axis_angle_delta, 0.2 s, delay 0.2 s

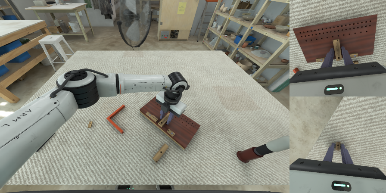R 248 -733 15, 0 0 -100, 88 48 0, 28. L 432 -113 46, 0 0 -100, -70 -71 0, 33. Base. Head 0 48. Camera 149 0 545, 67 0 -74, 0 -100 0

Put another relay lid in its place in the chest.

right position: 0.0 0.0 -0.1; rotation: -0.61 -0.76 0.23 0.1; gripper: 0.9
left position: 0.0 0.0 0.0
